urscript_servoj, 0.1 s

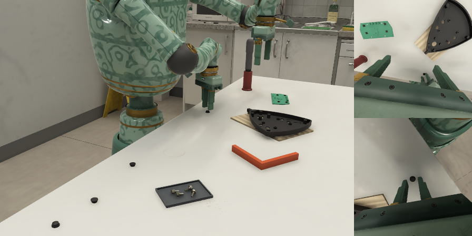R joints 55 -2 -99 97 83 -109 77, 247 86 28, 0 0 -100, -87 49 0, 26. L joints 58 43 -55 118 122 -139 117, 411 200 202, 0 0 -100, 0 -100 0, 110. Torso joints 349. Base. Camera 783 -1113 455, -46 82 -34, 87 49 0
servoj([0.9516, -0.0409, -1.7233, 1.6861, 1.4426, -1.8982, 1.3453]) # right
rq_move(195) # right
servoj([1.0124, 0.7455, -0.9520, 2.0669, 2.1251, -2.4225, 2.0350]) # left
rq_move(0) # left
set_torso([0.349])
set_base([0.000, 0.000, 0.0000])

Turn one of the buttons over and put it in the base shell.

servoj([0.9408, -0.0381, -1.7261, 1.6703, 1.4234, -1.8808, 1.3258]) # right
set_base([0.000, 0.000, -0.0005])
